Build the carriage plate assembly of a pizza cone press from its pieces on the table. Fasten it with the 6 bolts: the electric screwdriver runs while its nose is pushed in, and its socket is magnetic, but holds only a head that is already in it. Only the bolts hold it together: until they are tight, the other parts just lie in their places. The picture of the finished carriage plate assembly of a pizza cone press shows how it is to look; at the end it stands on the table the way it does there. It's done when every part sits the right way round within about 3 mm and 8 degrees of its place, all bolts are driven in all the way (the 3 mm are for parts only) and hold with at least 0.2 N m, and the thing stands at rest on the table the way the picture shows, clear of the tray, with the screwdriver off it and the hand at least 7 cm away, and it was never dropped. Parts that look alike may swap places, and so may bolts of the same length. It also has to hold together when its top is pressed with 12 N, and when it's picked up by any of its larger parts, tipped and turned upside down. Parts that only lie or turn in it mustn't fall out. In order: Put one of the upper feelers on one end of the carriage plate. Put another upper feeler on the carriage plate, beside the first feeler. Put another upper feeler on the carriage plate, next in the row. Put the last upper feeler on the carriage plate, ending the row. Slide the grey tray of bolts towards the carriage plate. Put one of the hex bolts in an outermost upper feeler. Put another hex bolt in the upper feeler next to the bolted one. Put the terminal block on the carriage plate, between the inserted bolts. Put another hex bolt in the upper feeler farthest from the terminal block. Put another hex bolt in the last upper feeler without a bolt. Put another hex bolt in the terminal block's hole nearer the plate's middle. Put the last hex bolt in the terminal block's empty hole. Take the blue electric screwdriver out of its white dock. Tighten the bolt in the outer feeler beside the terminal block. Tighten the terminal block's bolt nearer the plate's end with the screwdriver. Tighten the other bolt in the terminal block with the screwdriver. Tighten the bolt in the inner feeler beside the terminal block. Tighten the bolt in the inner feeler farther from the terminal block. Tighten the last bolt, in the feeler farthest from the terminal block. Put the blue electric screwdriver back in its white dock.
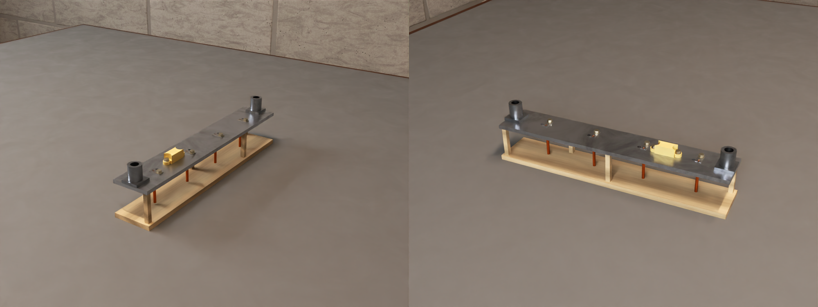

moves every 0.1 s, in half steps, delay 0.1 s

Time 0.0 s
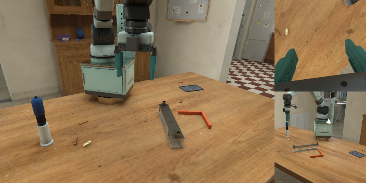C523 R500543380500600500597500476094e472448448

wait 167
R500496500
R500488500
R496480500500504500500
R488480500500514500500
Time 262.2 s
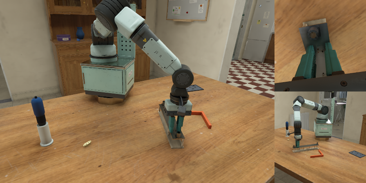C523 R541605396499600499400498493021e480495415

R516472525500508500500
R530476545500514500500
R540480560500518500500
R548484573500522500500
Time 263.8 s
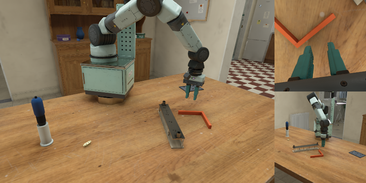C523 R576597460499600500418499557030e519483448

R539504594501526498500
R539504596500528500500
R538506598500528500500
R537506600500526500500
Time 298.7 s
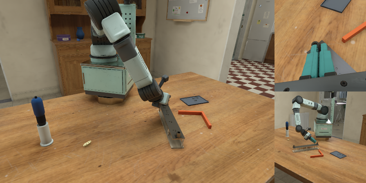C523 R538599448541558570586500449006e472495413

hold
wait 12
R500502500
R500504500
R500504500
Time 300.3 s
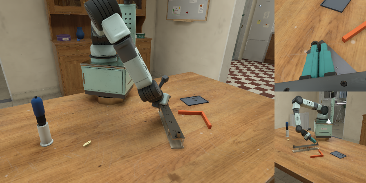C523 R538600448542558570586500449006e472496413

R500504500
R501506498
R500506500
R501504503
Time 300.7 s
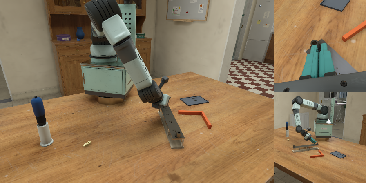C523 R538601447542558570586500449006e472497413

R500504504
R500504504
hold
R500502500
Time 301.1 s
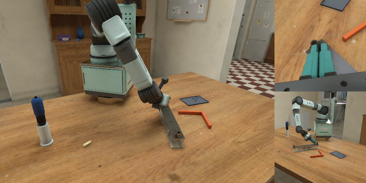C523 R538601448542558570586500449006e472497412

R502502497
R503502499
hold
R501500503504500498500
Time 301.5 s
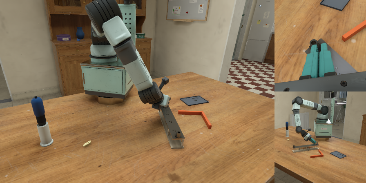C523 R538601448541558570586500449006e473497413

R499500502507500495500
R498498499518500489500
R498496496525500484500
R497498494528500484500
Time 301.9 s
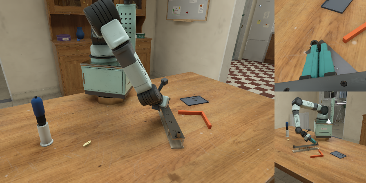C523 R538601448544549575586500450006e469505410

R497498494528500484500
R497498494530500485500
R498500496528500484500
R498502499520500489500
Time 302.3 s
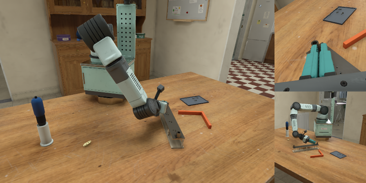C523 R537600446549527583586500450006e465518408

R499504502510500494500
hold
R500504500
R498504499
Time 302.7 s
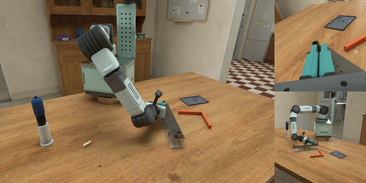C523 R537601447550519585586500450006e464522408

R498504499
hold
R499504497
R500504496
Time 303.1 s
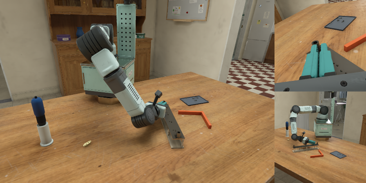C523 R537601446550518585586500450006e464522407

hold
hold
R500504500
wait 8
R500502500
hold
hold
R500502500499500502514
R500502500499500502504
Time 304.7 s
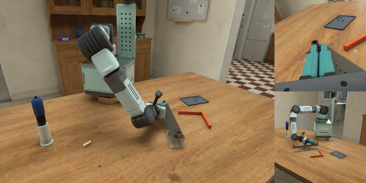C523 R537601446550519585586500450006e464522408

hold
hold
hold
hold
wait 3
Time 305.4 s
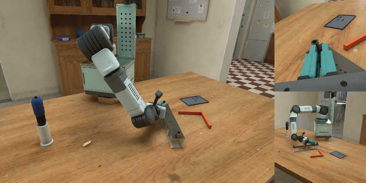C523 R537601446549519585586500450010e465522408

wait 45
R500498500
R500492500
R500482500
R506478501499498509500
R513480505501494519500e525466505
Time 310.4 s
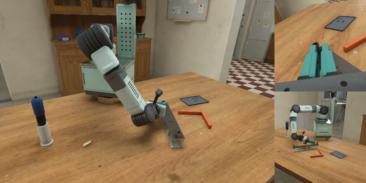C523 R538598446549520585587502450010e465519408

R513486505500494516500e514482503
R506496501500498507500e488504498
R503500499501500503535e477514496
R512496502498498515500
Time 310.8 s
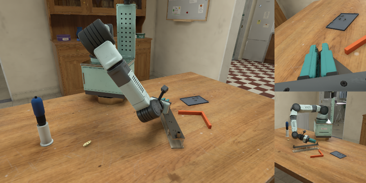C523 R539597447545524586587509452010e465518408

R526490508497492533500
R537490512494490547500
R542492515491492552500
R545492519487494555500
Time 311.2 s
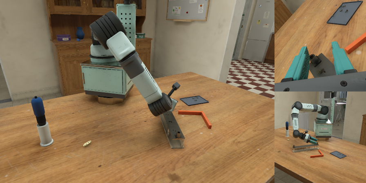C523 R546595449530539587583534456045e481508412

R547492522483494555500
R547496522479496553500
R549498523476500551500
R551498524470502548500
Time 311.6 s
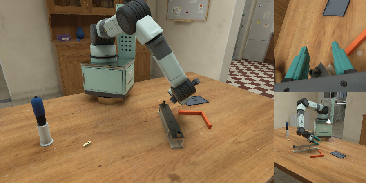C523 R556594454508558581566557452045e502497425

R553498528467504546500
R550502529465508540500
R553502533461510535500
R554502535457512531500
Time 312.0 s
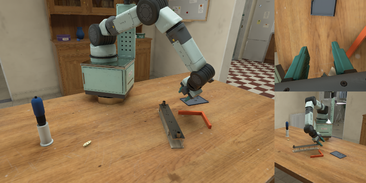C523 R567594460490577563545560434045e520491444

R553502540457516526500
R554506542454518520500
R555508545454520513500
R556510548455520506500
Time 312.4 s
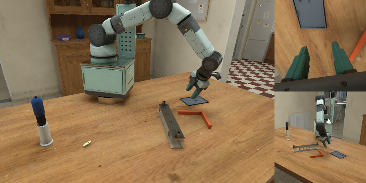C523 R579595469484591537527540412045e531486465

R556512551457522498500
R552514550461522492500
R549516551465522489500
R543520550473520487500
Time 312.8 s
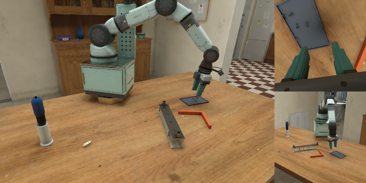C523 R590598480491599511512512401045e537485487

R535522543480516486500
R527524536486512488500
R522526531492508491500
R513524517
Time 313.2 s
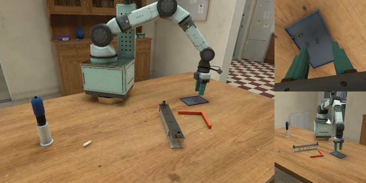C523 R597603487500600501503501400045e539488498

R505520507
R502512501
hold
hold
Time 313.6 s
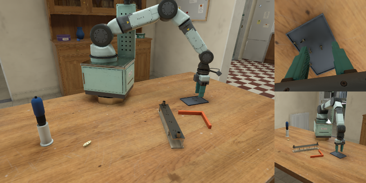C523 R597606488500600500503500400045e540491499

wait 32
R500500500500500500468
R500502500
R500504500
R500508500
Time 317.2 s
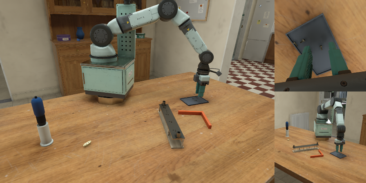C523 R597607488500600500503500400020e540491499

R500510500
R500510500
R502508501500498500500
R502510501
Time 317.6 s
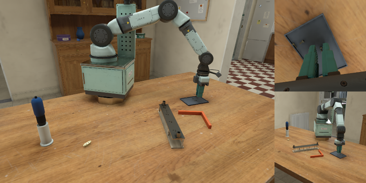C523 R597609488500600500503500400013e541492499

R500510500
R500510500
R500510500
R500512500
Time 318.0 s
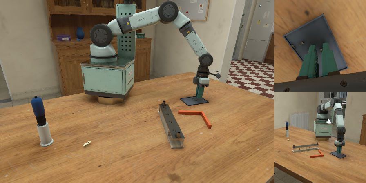C523 R597611489500600500504500400013e541494499

R500510500
R499510502
R501510503
R502510501
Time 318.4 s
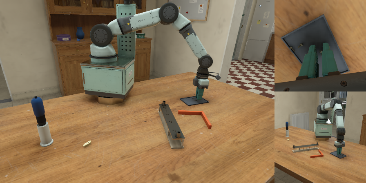C523 R597613489500600500504500400013e542496499

R500508500
R498508499
R500508500
R500508500
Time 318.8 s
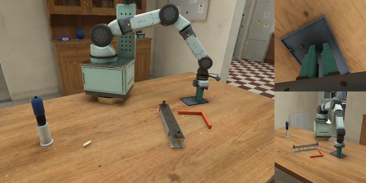C523 R597615489500600500504500400013e542497499

R500508500
R500508500
R500506500
R500504500
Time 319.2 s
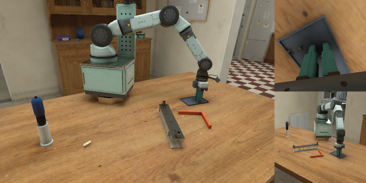C523 R597616489500600500504500400013e542498499

R500504500
R500506500
R500500500
hold
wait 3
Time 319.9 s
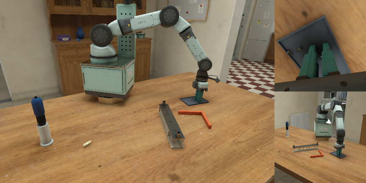C523 R597617489500600500504500400013e542499499

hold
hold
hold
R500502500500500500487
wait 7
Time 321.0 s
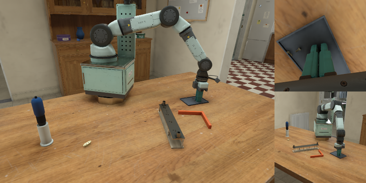C523 R597617489500600500504500400006e542499499

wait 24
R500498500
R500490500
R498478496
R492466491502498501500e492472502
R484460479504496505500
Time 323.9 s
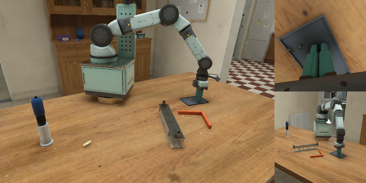C523 R597613488500600501504501400006e541495499

R473460466509490508500
R462462453517486510500
R452468443525482512500
R447474440530480508500
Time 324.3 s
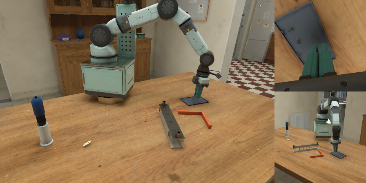C523 R589605479493599512513513402006e538488487

R443476435535480504500
R444478436537480496500
R444480438536482489500
R446482441535484483500
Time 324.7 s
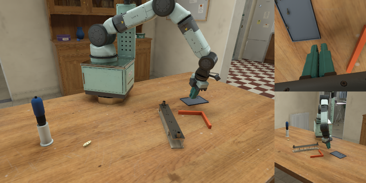C523 R576599464493592539530539413006e530485463

R445484443532486477500
R445484443530488471500
R445484443527490465500
R447486447522492462500
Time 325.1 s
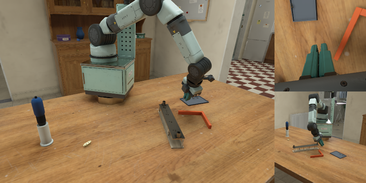C523 R565596453507583555545547424006e514484441

R446490449515496458500
R445492448512498454500
R444494449506500453500
R446496453502502453500
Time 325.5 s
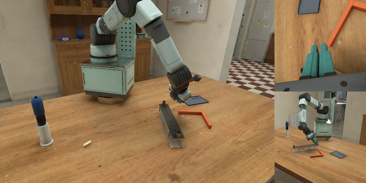C523 R554594443531572562560536428006e491486423

R449500457496504454500
R453504462492506458500
R461506468489506464500
R467510474489506471500
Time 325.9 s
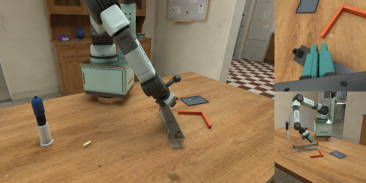C523 R544595434555562557565512425006e465492413

R474514481491506479500
R483516486493504484500
R491518492
R497518498
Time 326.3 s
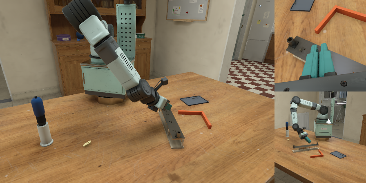C523 R540598431564557552563500422006e454499410

hold
hold
hold
R500500500
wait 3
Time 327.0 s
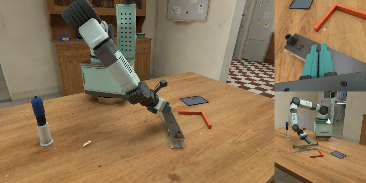C523 R540599431563557552563500422006e455500410

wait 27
R500502500
R501504498
R501504498
R500504500
R500504500
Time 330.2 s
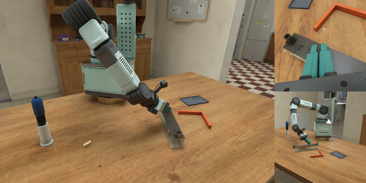C523 R540600431563557552563500422006e455501409

R500504500
R501504503
hold
R501502503
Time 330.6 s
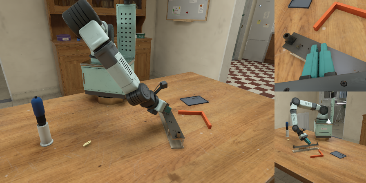C523 R540601431563557552563500422006e455502409

R501502503
R500502500
R500500496
R502500497
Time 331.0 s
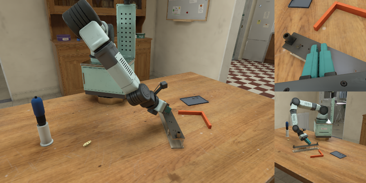C523 R540601431563557552563500422006e455502409

R503500502
R501500503502500497500
R500500504505500491500
R497500501511500485500
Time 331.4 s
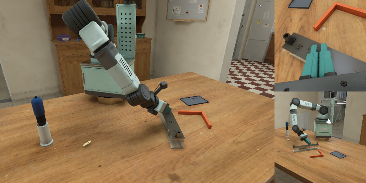C523 R540601431565555553563500422006e454504409

R497498498517500478500
R496498495519500474500
R496498495519500474500
R496500495520500477500
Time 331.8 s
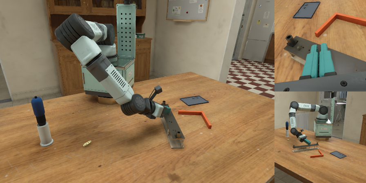C523 R539601431572536559563499423006e446516407

R496500495521500475500
R495500497516500479500
R498502496508502491500
R501504498
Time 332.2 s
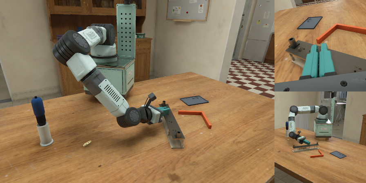C523 R539601430577519561563499422006e443527408

R499506497500500500500
hold
R499504502
hold
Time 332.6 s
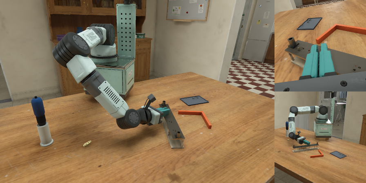C523 R539601429577519562563499422006e443528408

R500504504
hold
R500504504
hold
